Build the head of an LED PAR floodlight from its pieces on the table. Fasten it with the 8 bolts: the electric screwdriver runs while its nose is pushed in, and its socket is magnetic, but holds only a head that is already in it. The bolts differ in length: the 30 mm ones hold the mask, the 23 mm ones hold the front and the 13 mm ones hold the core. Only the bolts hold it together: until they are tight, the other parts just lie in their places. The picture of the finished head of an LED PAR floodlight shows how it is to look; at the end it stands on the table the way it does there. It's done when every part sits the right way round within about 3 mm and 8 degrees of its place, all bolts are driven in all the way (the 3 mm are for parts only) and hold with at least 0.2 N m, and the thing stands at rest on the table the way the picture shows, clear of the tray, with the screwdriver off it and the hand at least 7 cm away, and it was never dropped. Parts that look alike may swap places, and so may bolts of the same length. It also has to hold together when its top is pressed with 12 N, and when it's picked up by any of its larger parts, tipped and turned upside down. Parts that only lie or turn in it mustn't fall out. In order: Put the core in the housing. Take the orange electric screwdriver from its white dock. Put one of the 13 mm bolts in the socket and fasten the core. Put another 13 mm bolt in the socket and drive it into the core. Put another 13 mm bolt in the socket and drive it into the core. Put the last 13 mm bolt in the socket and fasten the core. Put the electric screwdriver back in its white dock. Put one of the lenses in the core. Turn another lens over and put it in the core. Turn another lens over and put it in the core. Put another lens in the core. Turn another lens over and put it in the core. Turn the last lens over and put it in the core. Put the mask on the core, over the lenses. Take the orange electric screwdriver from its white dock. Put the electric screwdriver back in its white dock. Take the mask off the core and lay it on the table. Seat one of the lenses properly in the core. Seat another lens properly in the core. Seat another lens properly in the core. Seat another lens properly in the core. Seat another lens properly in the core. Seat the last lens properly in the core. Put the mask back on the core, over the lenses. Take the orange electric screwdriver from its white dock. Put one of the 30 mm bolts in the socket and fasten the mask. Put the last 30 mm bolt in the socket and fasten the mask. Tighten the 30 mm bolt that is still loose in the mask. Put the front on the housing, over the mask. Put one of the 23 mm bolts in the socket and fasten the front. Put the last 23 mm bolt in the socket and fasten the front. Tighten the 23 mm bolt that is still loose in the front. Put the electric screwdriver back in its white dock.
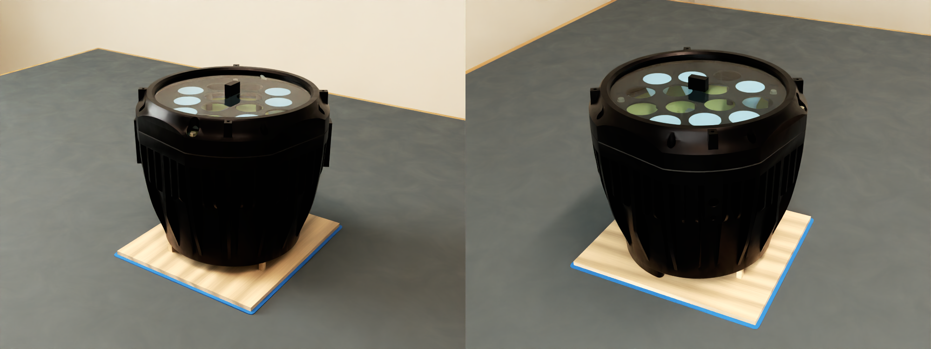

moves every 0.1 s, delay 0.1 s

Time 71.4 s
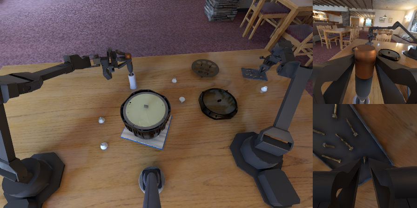C554 R671662430505600501575495566013 L463607408595503530530495405031 E494554

R504493501 L511402485507503497500
R504492501502500499488 L520406480507503498500
R505491501 L535418473506504499500
L548429467506504500500
L553438463505504500500
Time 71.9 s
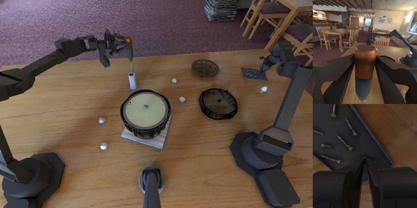C554 R671663430505600502575495566002 L468585405596504527527494404031 E494554

L554442461505503500500
L552440458
L551436456
L550432453506501496500
L549429449506501495500
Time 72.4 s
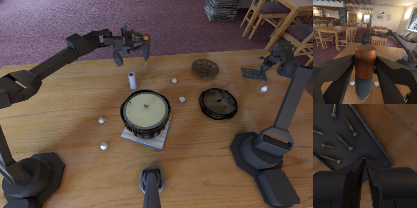C554 R671663430505600502575495566002 L490577393597509524525494403031 E494554

L546428446506501493500
L541428445507500492500
L532431449507500491500
L522437456506500491500
L512449465
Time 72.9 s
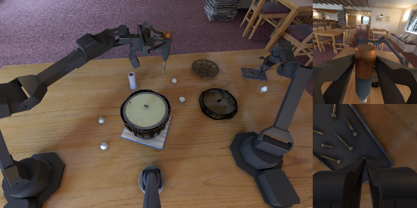C554 R671663430505600502575495566002 L510566376597507523524494403031 E494554

L505461473504499493500
L499468480
L496472485503499495500
L494472488
hold
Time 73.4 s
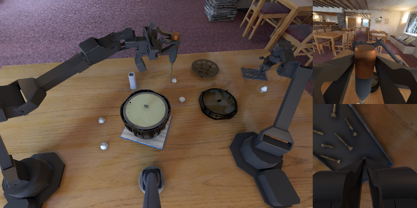C554 R671663430505600502575495566002 L515564370597505524524493403031 E494554

hold
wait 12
R505480502503500499500
R505465505505501497500
R500454507506500498500
R492447510507498499500
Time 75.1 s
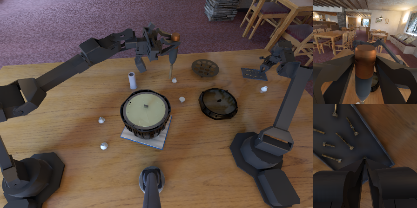C554 R671662430505600501575496566002 L515565370597505524524493403031 E494554

R479443513507495502500
R464445514507491505500
R446449513505488508500
R432453510505485511500
R425455507504484514500
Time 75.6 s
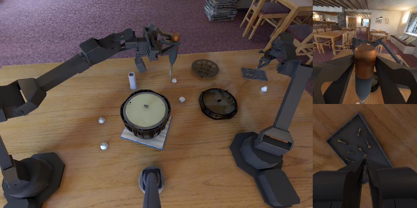C554 R661652432497600502570501571002 L515565370597505524524493403031 E494554

R423457503503483515500
R425456500503483515500
R428454498504482515500
R428454495504482516500
R427457493504481516500
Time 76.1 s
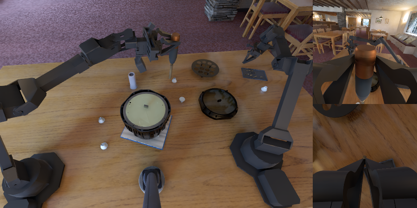C554 R632642432475597498551514585002 L515565370597505524524493403031 E494554

R427462490504481517500
R426468487504480517500
R425474484504480518500
R424480482505480519500
R424483480505481520500
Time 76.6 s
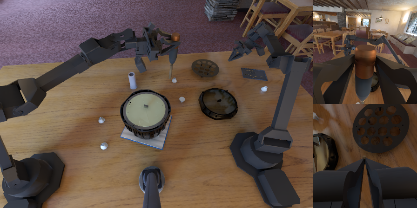C554 R602637427453587488519524595002 L515565370597505524524493403031 E494554

R424484477505481520500
R428484476504483520500
R432482475504485519500
R435481473504486519500
R436479470504486520500
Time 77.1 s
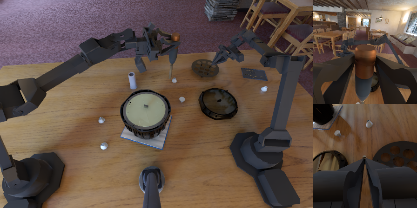C554 R577638418437574476493525597002 L515565370597505524524493403031 E494554

R434478466503487522500
R433477462503487523500
R433477459502488523500
R435477456502489523500
R436476454502491523500
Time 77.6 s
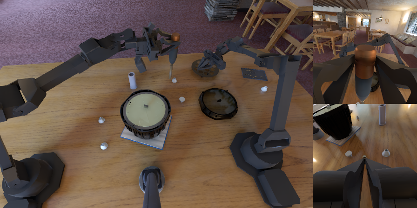C554 R553636404424554464470520593002 L515565370597505524524493403031 E494554

R437476452502492524500
R439475449501494524500
R443474446500496524500
R447474443500498523500
R450474441500499522500
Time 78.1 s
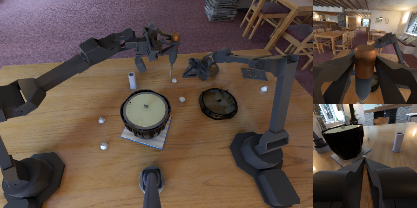C554 R527632383415526454455510589002 L515565370597505524524493403031 E494554

R454475444500501520500
R459476450499502517500
R467475461499502512500
R475473473500502508500
R484472484501502506500
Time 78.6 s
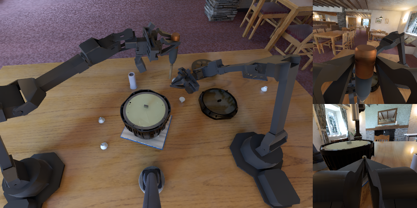C554 R512628364411508454455506589002 L515565370597505524524493403031 E494554

R492471491
R497474496
R499477499
R499481499
hold
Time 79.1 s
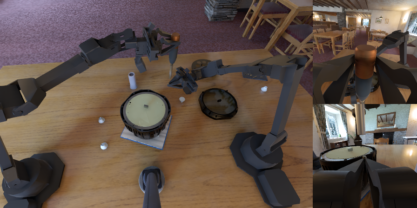C554 R510624362411506456456505590002 L515565370597505524524493403031 E494554

hold
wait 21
R499482500
R501475502
R502468504
R503464504
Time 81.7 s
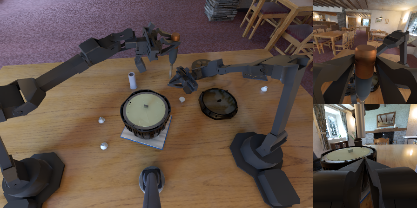C554 R510622362411506455456506589002 L515564370597505524524493403031 E494554

R503464504
R503468504
R503472503
R502475503
R501477503
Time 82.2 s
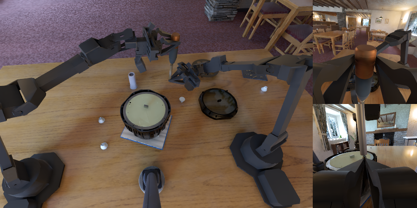C554 R511616362411506455456506589002 L515564370597505524524493403031 E494554

hold
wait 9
R501480503
R502479503
R504478504 L493469490
R505478504 L494471491503500496500
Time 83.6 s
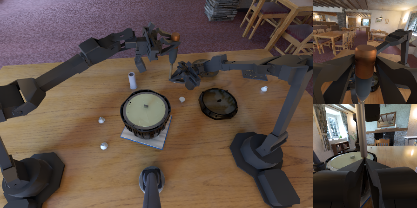C554 R511616363411507455456507589002 L514564370597505524524493403031 E494554

R505479504 L494474491
R504479505503501503500 L495477492503500497500
R502479504 L495477493
R499478503
R497478502
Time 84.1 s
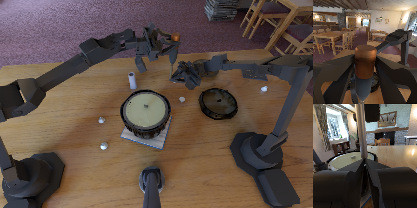C554 R512615362411507455455507589002 L515564370597505524524494403031 E494554

R496478501
R495481501
R493486500 L495477493
R492488500
R491488499
R491488498
hold
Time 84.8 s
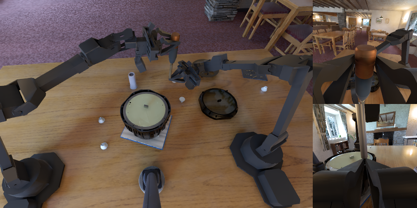C554 R511615363410507456457506590002 L514564370597505525525494403031 E494554

R494489497
R498491497
R500489497
R502485496
R502483496
